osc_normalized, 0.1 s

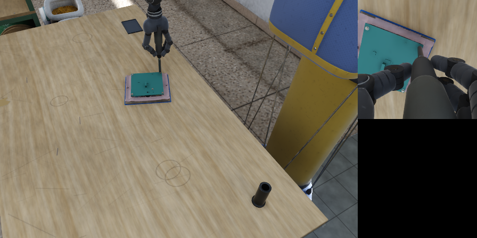R 451 -514 929, -2 2 -100, -99 10 2, 18, tips 0 -17 176, 15 28 177, -15 19 177. Base. Camera 912 481 1696, -33 -57 -75, -87 49 1

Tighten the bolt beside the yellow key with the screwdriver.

[-0.001, 0.005, -0.003, 0.000, 0.000, 0.000, 0.96, 0.000, 0.000, 0.000, 0.000, 0.000, 0.000, 0.000, 0.000, 0.000, 0.000, 0.000, 0.000]
